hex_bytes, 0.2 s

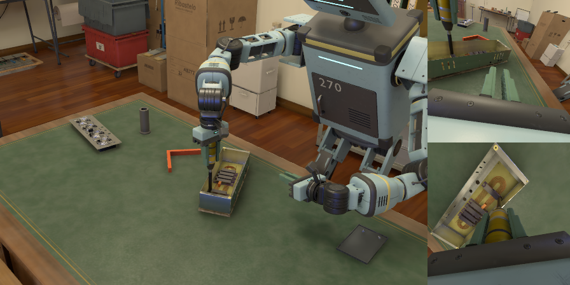R 6 770 1288, 2 100 -2, -75 0 -66, 32. L 244 803 1245, -56 17 81, 82 0 57, 12. Base. Camera 918, 1 48 88, 100 -2 0

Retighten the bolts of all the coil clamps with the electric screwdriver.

7FE802824800800800FF2800800800800800800E3D800800800
